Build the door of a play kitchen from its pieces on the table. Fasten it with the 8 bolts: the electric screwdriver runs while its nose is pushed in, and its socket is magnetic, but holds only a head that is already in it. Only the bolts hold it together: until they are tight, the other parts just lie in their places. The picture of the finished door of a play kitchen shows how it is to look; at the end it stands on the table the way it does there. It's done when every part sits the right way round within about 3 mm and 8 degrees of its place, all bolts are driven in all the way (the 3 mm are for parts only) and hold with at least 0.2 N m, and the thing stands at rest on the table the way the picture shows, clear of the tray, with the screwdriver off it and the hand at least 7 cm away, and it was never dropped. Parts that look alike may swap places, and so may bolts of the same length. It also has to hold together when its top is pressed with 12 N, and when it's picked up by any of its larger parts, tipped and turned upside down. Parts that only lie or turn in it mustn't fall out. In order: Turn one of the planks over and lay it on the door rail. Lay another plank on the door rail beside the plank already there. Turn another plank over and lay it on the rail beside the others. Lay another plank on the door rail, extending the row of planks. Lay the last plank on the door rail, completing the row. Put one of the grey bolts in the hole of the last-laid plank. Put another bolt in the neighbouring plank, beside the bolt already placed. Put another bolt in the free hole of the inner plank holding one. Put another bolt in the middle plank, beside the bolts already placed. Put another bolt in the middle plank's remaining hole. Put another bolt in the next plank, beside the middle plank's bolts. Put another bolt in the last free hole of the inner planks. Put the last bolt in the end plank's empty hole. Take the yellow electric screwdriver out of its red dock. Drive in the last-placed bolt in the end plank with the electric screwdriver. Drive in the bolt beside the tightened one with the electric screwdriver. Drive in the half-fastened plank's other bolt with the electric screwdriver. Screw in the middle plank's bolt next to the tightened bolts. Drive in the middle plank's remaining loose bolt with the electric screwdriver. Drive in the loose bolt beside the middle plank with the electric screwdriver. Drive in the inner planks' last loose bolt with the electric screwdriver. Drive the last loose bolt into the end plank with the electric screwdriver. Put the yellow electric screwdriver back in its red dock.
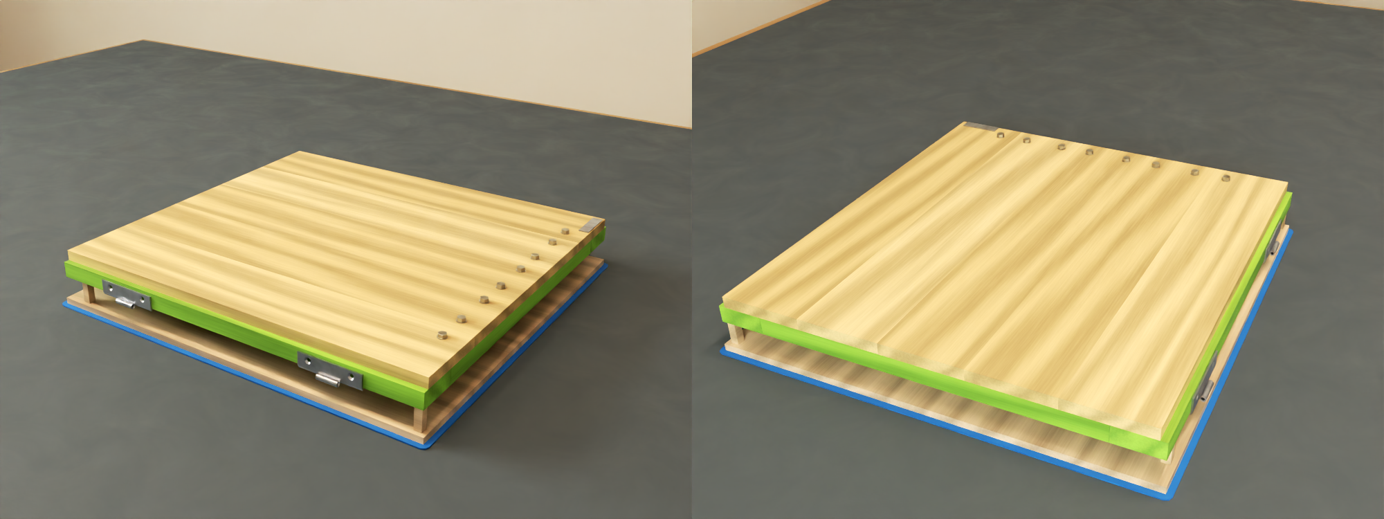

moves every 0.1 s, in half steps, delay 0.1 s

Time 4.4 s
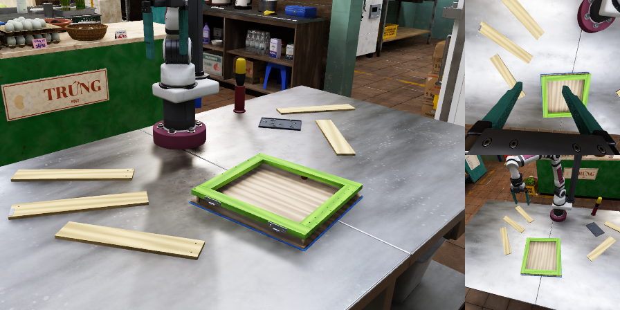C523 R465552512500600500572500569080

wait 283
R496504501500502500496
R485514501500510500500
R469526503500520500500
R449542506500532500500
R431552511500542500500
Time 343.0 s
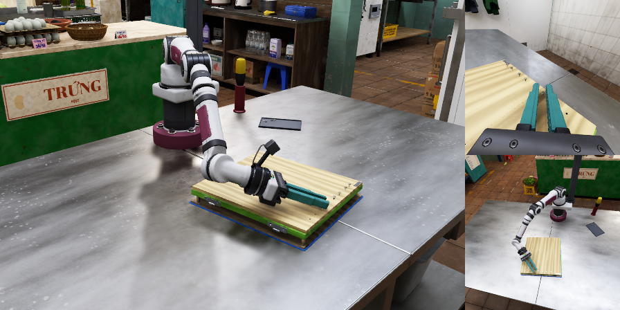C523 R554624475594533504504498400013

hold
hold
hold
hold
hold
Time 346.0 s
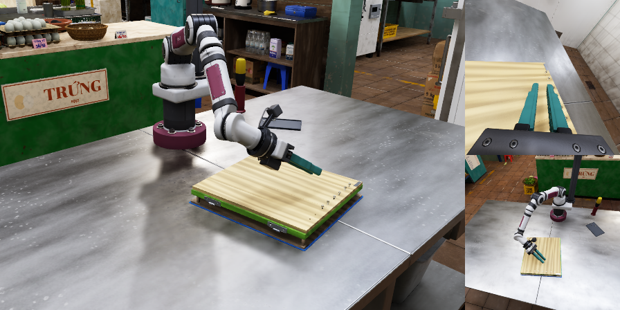C523 R551615501578555531554466423015

R493494584467444508500
R492494582468442506500
R492496582469442503500
R492498582469442503500
R491498580470442500500
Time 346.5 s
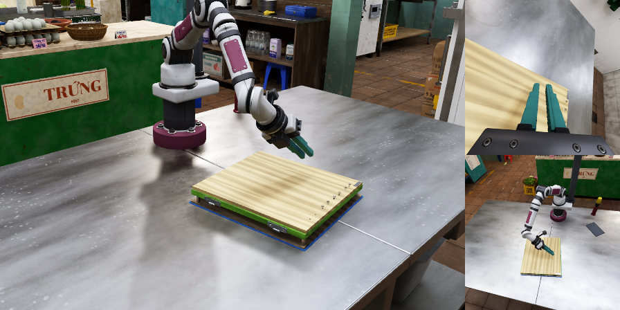C523 R549614522556570545583453470012

R491498578472440500500
R490500576471440498500
R490502576473440497500
R490500576475440496500
R490500576477438496500
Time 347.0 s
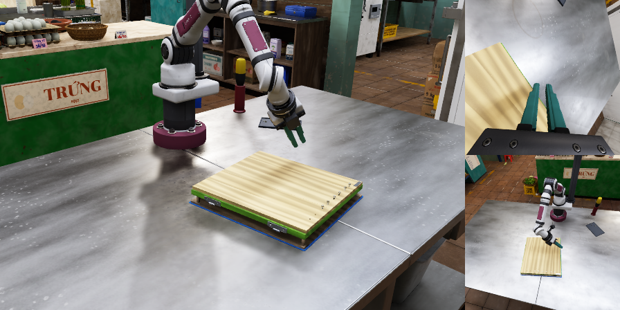C523 R547613541533581548583450527012

R489500574478438493500
R488500577478438493500
R490502576480440492500
R491502574482438492500
R493502573482438492500
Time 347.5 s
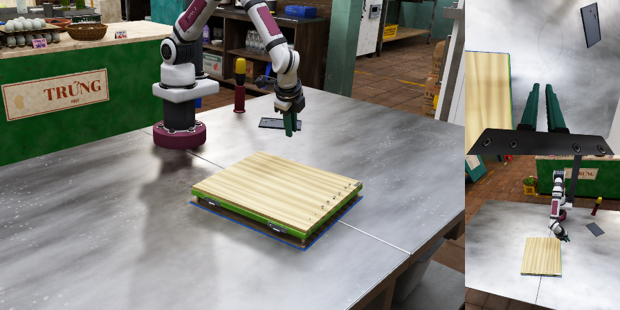C523 R545614561514589544552456574012

R494504575484438491500
R494506577486438490500
R494504575486438490500
R491502574486438490500
R490504572488438490500
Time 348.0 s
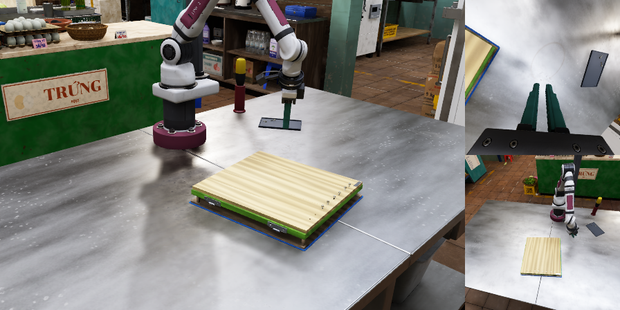C523 R543615580500594533500467594012

R490504570490438489500
R492504571491438488500
R493506573492438490500
R494508570492438490500
R494508570492438490500
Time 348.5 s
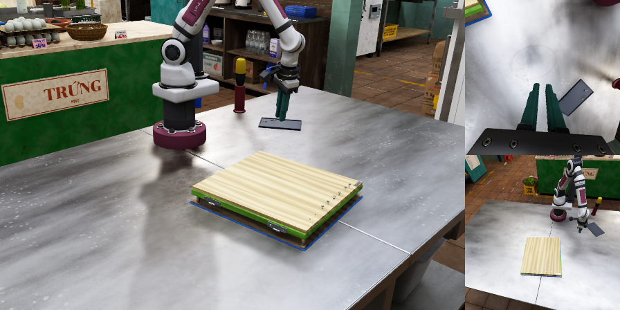C523 R541616599493598521447479582012

R494508570492436490500
R492508571494436489500
R492508571495438491500
R490510570495438491500
R490514570497438491500
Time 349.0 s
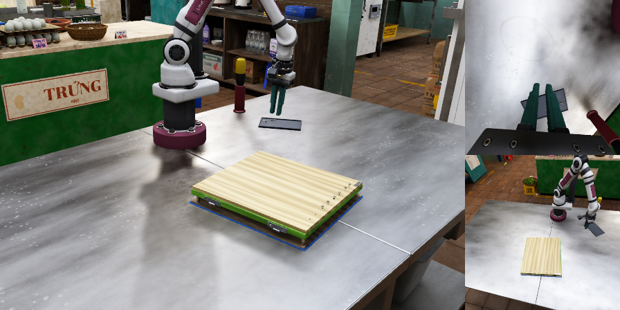C523 R539619617493599509410490542012

R491516567497436492500
R493516569497436492500
R493518569497438492500
R493524569499438492500
R495532566499438492500
